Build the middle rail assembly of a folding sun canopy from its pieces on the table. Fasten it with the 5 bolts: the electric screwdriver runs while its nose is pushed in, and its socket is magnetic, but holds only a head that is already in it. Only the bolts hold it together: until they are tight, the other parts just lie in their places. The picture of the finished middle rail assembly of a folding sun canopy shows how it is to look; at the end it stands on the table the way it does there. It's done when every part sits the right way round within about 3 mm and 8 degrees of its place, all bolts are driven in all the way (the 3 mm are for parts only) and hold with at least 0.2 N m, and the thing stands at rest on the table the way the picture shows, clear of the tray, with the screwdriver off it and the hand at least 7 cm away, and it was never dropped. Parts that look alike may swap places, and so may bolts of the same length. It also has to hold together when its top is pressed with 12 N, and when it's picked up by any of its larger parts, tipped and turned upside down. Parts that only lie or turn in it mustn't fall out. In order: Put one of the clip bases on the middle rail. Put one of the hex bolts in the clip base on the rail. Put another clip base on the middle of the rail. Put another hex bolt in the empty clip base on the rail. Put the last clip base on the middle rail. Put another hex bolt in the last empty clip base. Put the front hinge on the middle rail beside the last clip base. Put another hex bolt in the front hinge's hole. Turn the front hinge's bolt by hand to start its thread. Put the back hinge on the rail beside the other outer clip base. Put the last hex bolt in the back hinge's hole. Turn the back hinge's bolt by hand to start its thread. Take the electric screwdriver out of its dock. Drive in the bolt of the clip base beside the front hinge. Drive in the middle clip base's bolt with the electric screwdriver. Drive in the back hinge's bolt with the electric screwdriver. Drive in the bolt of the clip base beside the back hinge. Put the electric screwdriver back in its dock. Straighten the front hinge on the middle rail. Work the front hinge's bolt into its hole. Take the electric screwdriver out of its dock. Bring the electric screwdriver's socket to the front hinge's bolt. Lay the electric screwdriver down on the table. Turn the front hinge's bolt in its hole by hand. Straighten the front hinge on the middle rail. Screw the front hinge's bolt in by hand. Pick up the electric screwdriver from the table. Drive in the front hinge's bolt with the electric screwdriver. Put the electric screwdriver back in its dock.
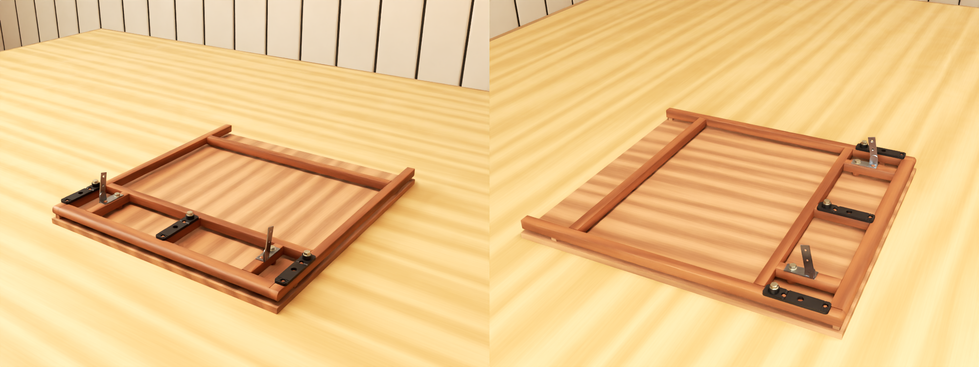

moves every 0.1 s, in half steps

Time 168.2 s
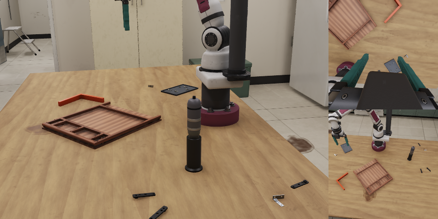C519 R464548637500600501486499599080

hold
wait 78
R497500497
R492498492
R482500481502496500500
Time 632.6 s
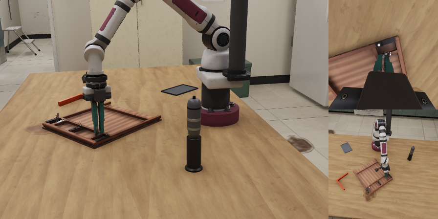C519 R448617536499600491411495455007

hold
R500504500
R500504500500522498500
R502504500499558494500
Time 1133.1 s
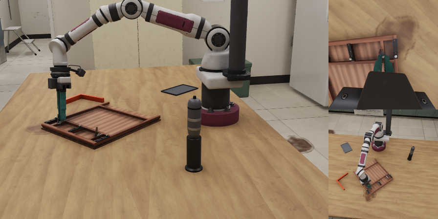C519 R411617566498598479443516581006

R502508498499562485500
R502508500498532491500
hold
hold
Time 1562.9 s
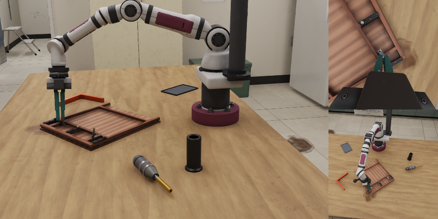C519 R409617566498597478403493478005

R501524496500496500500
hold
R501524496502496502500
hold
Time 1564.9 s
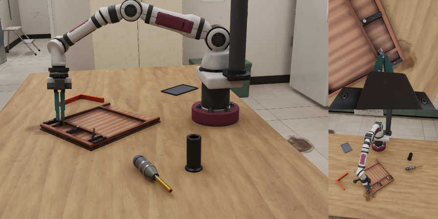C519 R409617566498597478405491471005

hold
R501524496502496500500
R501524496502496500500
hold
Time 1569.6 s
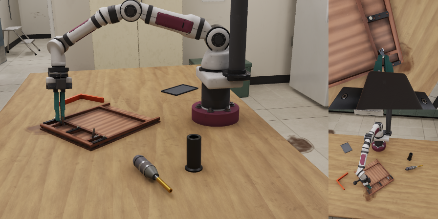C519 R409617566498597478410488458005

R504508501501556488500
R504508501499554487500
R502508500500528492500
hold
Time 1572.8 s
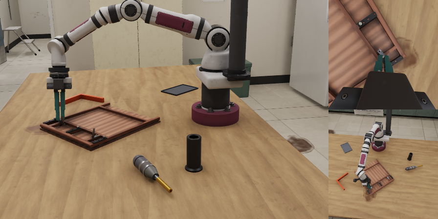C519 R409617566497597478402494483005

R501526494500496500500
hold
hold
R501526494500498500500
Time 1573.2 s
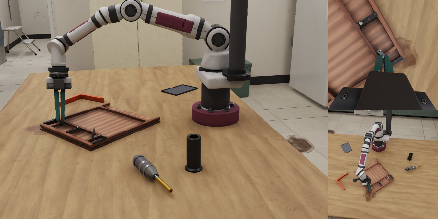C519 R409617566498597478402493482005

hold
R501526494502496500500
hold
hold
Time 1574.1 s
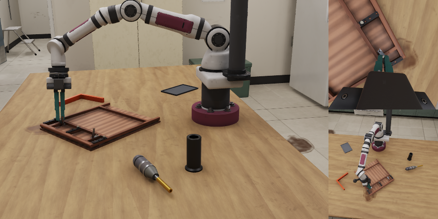C519 R409617566498597478403493479005

R501524494500496500500
hold
R501524494500496502500
hold
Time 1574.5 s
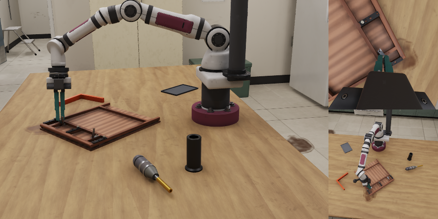C519 R409617566498597478403493477005

hold
R501524494500496500500
hold
hold
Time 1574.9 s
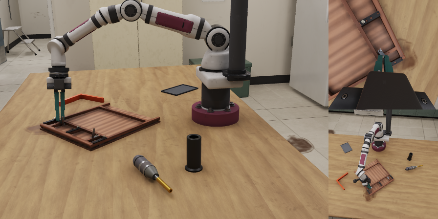C519 R409617566498597478403492475005

R503524495502498500500
R503524495502496500500
hold
R501524494500496500500
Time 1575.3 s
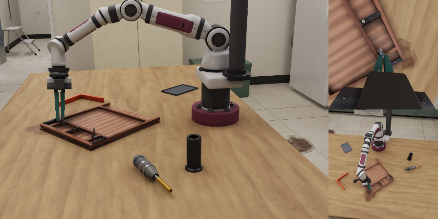C519 R409617566497598478404492474005

hold
R501524494500496500500
hold
R503524495500496500500
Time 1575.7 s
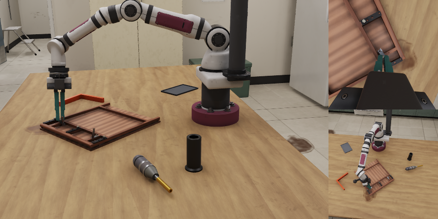C519 R409617566498597478404491473005

hold
R503524495500496500500
hold
R503526495502496500500
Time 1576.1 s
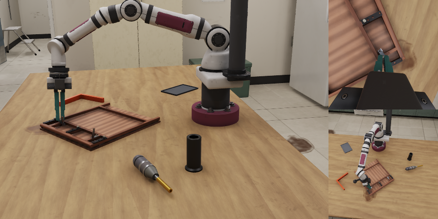C519 R409617566497597477405491472005

hold
R503526495500496500500
hold
R501526494500496500500
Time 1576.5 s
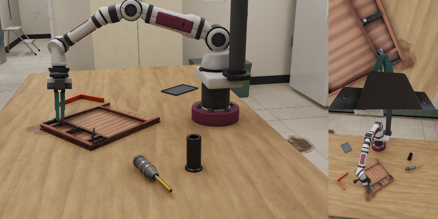C519 R409617566497597477405490470005

hold
R501526494502496500500
R501526494502496500500
hold
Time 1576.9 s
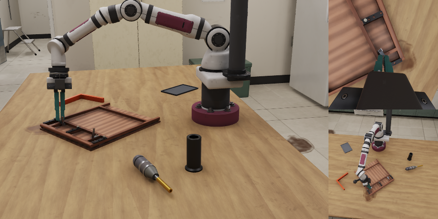C519 R409617566497597478406490469005

R501526494500496500500
hold
R501526494500496500500
R501526494502496500500
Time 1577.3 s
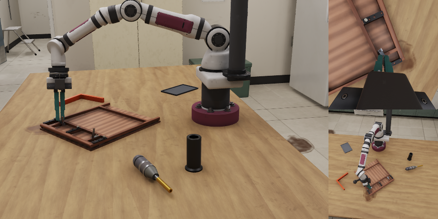C519 R409617566498597478406490468005

R501526494502496500500
R501526494500496500500
R501526494500496500500
R501524494500496502500
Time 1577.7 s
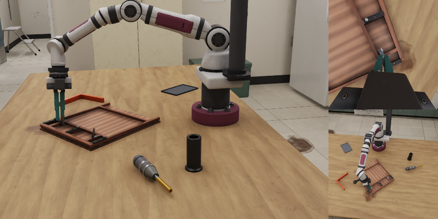C519 R409617566498597478406490466005

R501524494502494502500
hold
hold
R501524494500496500500
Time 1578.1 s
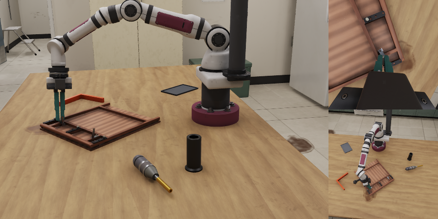C519 R409617566498597478407490465005

hold
R503524495500496500500
hold
R503524495500496500500
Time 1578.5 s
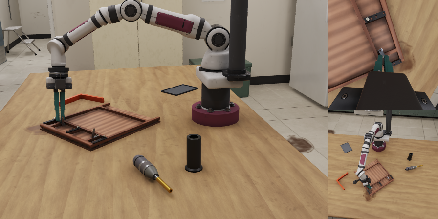C519 R409617566498597478408489463005

R503526495500494500500
hold
R503526495502496500500
R503526495502496500500
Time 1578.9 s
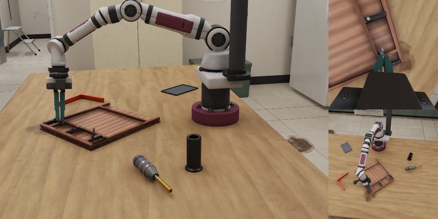C519 R409617566497597478408489462005

hold
R503526495500496500500
R503526495500496500500
hold
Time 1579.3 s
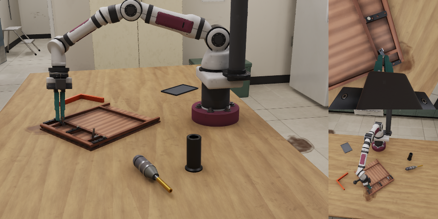C519 R409617566497597478409488460005

R503526495500496500500
R503526495500494500500
hold
hold
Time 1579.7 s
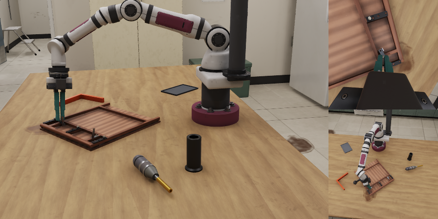C519 R409617566497597477410488459005

R503526495502496500500
hold
R503526495500494500500
hold
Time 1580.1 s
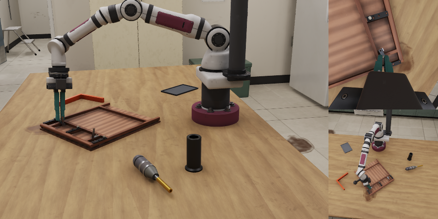C519 R409617566497597478410487457005

hold
hold
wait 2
R503524495500498498509
R503520497
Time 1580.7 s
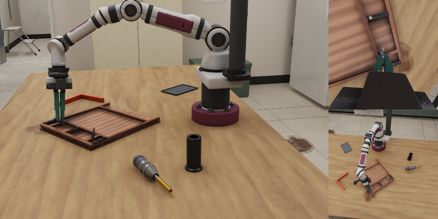C519 R409617566497597478411488457005

R502510498
R504508499501520494500
R504506499501554488500
R504508499499556485500
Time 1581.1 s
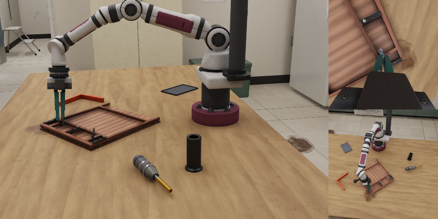C519 R409617566497598478403492478006

R504508499498530491500
R502508498499508496509
R502508498500502498500
hold
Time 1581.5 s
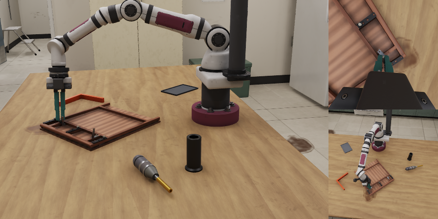C519 R409617566498597478401494485006

hold
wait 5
R502506498500500500490
hold
hold
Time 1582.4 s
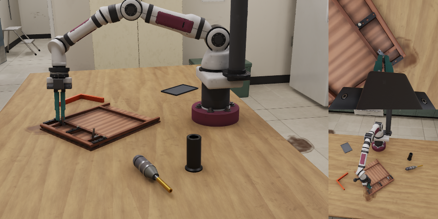C519 R409617566497597478401494486005

hold
R502508498
R502510498
R502514498
R502518498
R503520497
R503524497
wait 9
R503526497502498498500
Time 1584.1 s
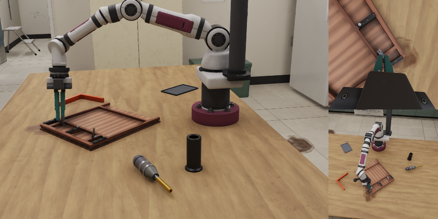C519 R409617566497597477401494486005

hold
R501526496500496500500
hold
hold
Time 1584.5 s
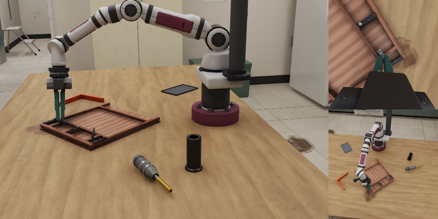C519 R409617566498597477402494484005

R501526496502498500500
hold
R501526496502498500500
hold
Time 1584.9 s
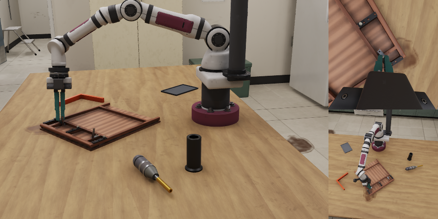C519 R409617566497597478402493483005

R501524496502496500500
hold
hold
R501526496500498500500
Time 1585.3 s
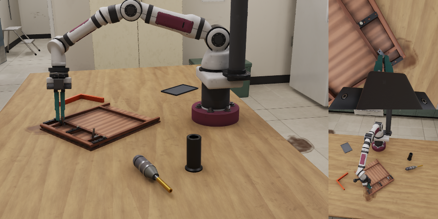C519 R409617566498597478402493481005

hold
R501526496502498500500
R501524496502496500500
hold
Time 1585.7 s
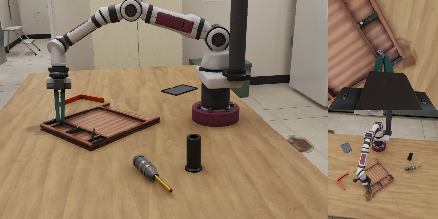C519 R409617566498597478402493479005

hold
R501524496500498500500
R501524496500496500500
hold
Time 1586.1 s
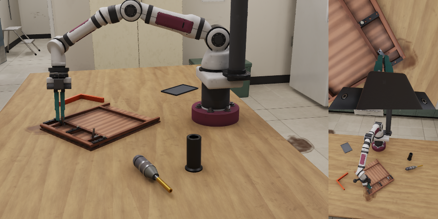C519 R409617566498597477403493478005

R501526494502498500500
R501526496502498500500
R501526496500496500500
hold
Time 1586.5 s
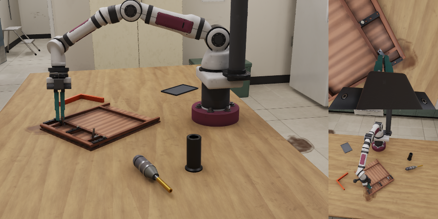C519 R409617566498597477403493477005

R501526496502496500500
hold
hold
R501526494500498502500
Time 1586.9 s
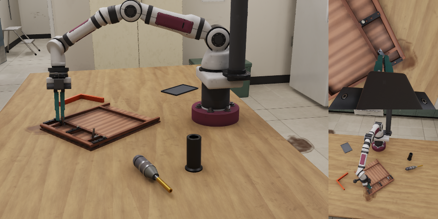C519 R409617566498597478403493475005

R501526494500496502500
hold
R501526494502496500500
hold
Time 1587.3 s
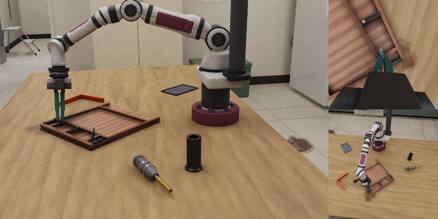C519 R409617566498597478404492474005

R501526494500496500500
hold
R501526494500496500500
hold
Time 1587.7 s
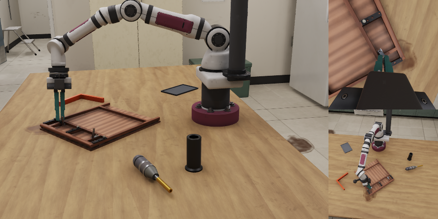C519 R409617566498597477404491472005

R501526496502496500500
hold
hold
R501526496500496500500
